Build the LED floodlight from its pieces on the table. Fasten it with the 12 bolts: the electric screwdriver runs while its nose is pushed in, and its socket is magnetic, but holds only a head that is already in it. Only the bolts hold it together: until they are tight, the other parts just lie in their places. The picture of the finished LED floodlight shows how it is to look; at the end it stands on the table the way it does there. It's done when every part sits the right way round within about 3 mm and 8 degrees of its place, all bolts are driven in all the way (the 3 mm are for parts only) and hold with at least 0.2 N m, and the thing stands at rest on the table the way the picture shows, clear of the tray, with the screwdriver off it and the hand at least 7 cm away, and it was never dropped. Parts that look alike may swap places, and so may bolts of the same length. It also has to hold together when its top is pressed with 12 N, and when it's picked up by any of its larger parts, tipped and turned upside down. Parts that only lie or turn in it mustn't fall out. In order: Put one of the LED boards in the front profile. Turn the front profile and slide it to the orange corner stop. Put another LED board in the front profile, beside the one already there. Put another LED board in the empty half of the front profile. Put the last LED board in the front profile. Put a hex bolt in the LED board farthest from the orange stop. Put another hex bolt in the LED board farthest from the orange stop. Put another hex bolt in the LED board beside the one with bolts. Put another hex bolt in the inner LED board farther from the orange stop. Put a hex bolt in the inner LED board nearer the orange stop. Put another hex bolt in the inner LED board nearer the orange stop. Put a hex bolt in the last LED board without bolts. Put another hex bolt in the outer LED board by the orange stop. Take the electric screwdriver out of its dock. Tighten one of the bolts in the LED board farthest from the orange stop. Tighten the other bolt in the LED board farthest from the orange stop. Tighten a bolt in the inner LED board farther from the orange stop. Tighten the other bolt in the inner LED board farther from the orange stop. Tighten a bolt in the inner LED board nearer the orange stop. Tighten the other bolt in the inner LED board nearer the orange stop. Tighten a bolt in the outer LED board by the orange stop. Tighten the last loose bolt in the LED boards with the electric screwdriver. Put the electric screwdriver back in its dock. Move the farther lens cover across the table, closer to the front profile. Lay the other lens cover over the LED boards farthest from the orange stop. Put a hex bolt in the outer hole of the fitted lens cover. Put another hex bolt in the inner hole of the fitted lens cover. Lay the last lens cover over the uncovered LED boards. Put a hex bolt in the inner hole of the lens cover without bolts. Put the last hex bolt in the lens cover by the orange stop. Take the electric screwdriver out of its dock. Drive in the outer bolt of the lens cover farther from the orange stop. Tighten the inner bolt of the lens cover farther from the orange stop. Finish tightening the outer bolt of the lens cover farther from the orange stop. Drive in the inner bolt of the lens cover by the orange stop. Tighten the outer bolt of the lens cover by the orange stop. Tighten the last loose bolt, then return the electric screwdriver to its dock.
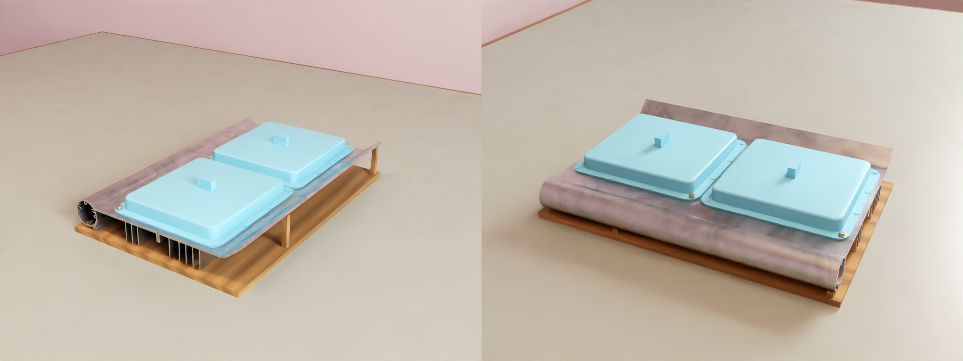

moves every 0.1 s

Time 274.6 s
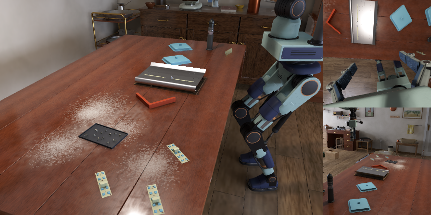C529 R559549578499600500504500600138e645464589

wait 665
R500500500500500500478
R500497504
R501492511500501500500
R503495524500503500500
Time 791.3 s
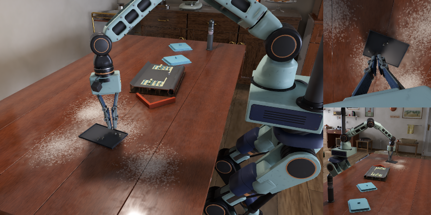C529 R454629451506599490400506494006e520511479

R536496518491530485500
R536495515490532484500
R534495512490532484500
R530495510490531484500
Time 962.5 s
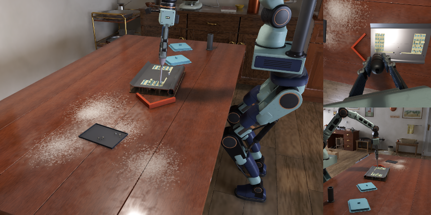C529 R500592537489599491496508600036e584486568

hold
hold
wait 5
R500498500500500501500
hold
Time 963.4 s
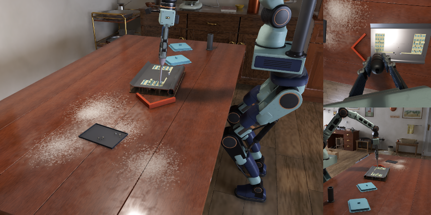C529 R500592537488599492496508600036e584486568

R501498500
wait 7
R500499500
R499499500
hold
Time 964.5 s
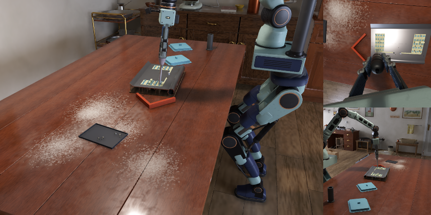C529 R500592537488599492496508600036e584486568

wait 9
R500500500
R500501500
R500501500
R500501500
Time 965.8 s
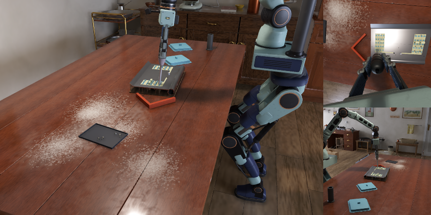C529 R500593537488599492496508600036e584486568

R500501500
R500501500
R500501500500500499500
hold
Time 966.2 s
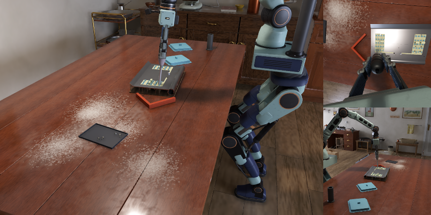C529 R499593537488599491496508600036e583487568

hold
hold
hold
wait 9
R500501500500499500500
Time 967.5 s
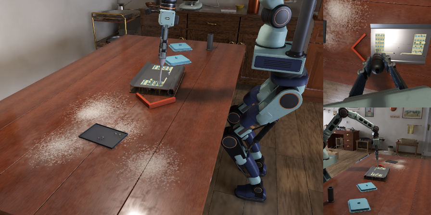C529 R500593537488599491496508600036e583487568

R500501500500492500500
R500501500501485501500
R500500500502481501500
R500500500502481502500
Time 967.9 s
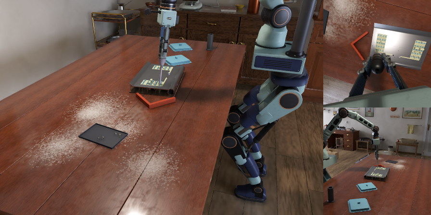C529 R500593537489599491477506597036e583487569

R499500500501488501500
hold
hold
hold
hold
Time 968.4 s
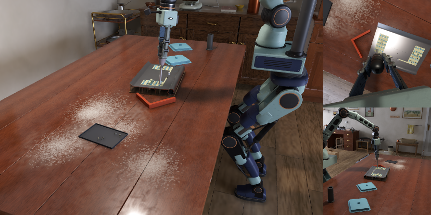C529 R500593537489599491467505594036e582487570

hold
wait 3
R500501499501494501500
R500501499501486502500
R500500500502482502500
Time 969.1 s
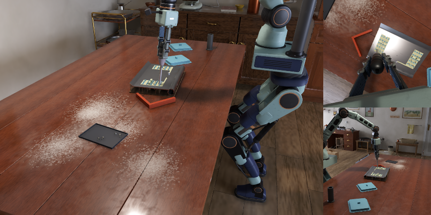C529 R500593537489599491455503589036e582487571

R499501500502481502500
R499501500501486501500
hold
hold
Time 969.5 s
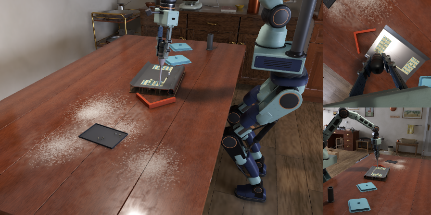C529 R499593537489599491441501581036e582487572

hold
hold
hold
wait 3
R500500500500495500500
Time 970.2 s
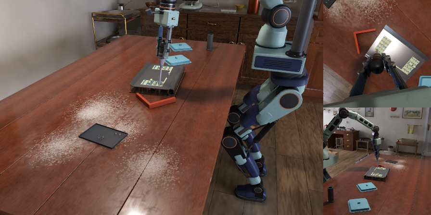C529 R499593537489599491441501581036e582487572

R500500499501488501500
R500501499502482501500
R500500499502481502500
R500500500501485501500
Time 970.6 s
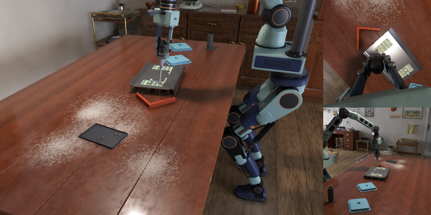C529 R499593537489599491423497563036e581488573

hold
hold
hold
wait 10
R500500499500502499500
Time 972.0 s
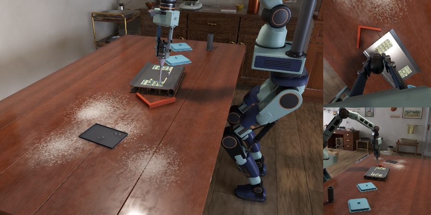C529 R499593537489599491421497561036e581488574

R500501498500508499500
R499500497500513498500
R499500497500514497500
R499501498501514497500
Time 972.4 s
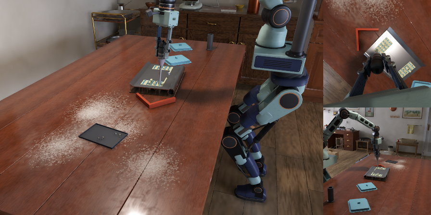C529 R499593536490599493429498571036e581488571

R499501498500515498500
R498501498500515498500
R498500498500514497500
R498501497501514497500
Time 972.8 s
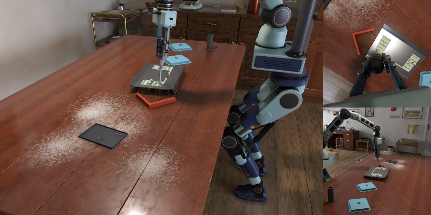C529 R498593535492600496449500586036e579490568

R498501498501514498500
R497500498501515498500
R497500499500515498500
R497500499500514498500
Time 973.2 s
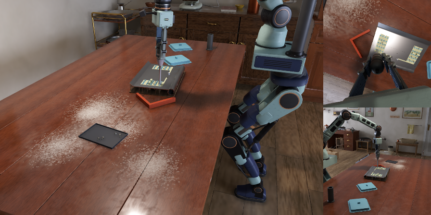C529 R497593535495600498467501594036e577492565

R498500499500514498500
R497500499501514498500
R497500499501514498500
R498500499501512499500
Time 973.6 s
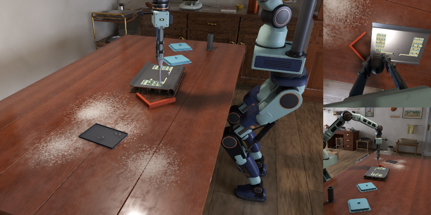C529 R496593534498600499491501600036e575494563

hold
hold
R500500500500500500500
hold
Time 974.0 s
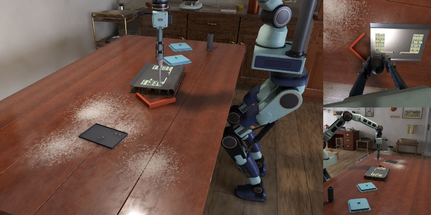C529 R496593534499600500496500600036e575494562

hold
hold
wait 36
R499500500
R497501500
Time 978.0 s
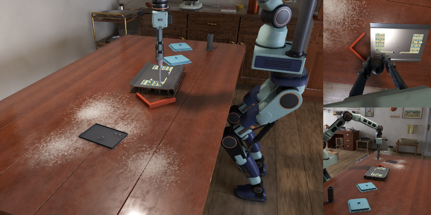C529 R496593534499600500496500600036e575494562

hold
hold
hold
hold
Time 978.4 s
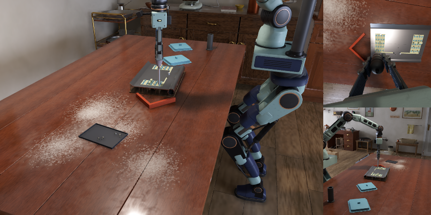C529 R495593534499600500496500600036e574495562

hold
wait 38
R500499500
R500502500
R500504500
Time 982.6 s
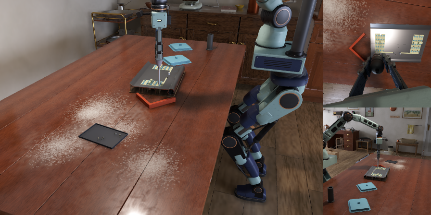C529 R495593534499600500496500600036e574495562

R500507500
hold
hold
hold
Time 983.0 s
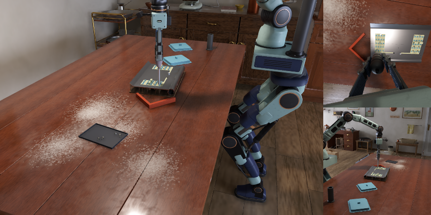C529 R495594534499600500496500600036e574495562

hold
R500505500
hold
hold
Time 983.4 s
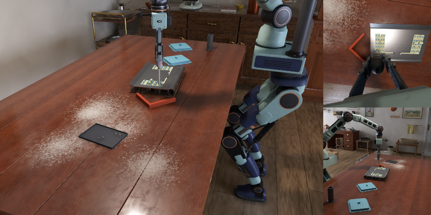C529 R495594534499600500496500600036e574495562

hold
R500505500
hold
hold
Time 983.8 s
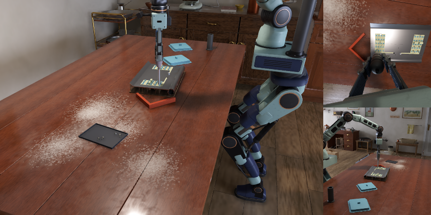C529 R495594534499600500496500600036e574495562

R500505500
hold
R500505500
hold
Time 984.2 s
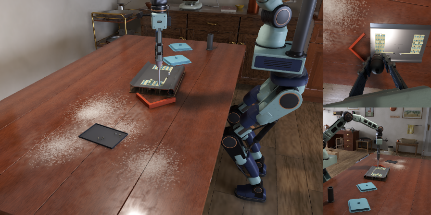C529 R495595534499600500496500600036e574496562

R500505500
hold
R500506500
hold
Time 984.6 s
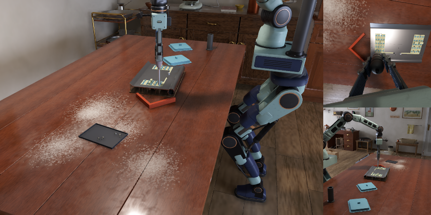C529 R495595534499600500496500600036e574496562

R500505500
hold
hold
hold
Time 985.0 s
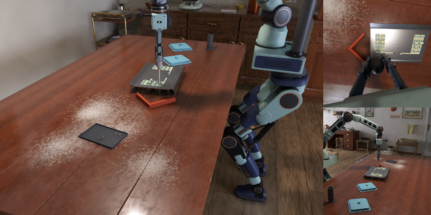C529 R495595534499600500496500600036e574496562

R500505500
hold
hold
R500505500
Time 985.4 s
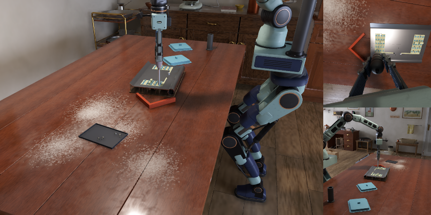C529 R495595534499600500496500600036e574496562

hold
R500506501
hold
R500505500
